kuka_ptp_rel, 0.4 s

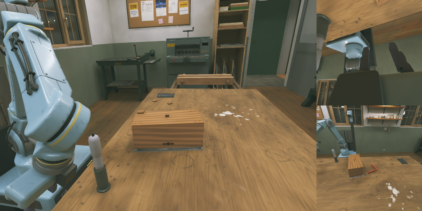R joints 19 21 -17 108 -32 89 -53, 360 -236 184, -42 6 -90, -13 -99 -1, 42. Torso joints 404. Base. Camera 664 -480 479, -20 91 -35, 98 19 -5

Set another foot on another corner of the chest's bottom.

PTP_REL {A1 2.65, A2 7.72, A3 1.31, A4 5.03, A5 2.70, A6 -18.82, A7 -0.43}
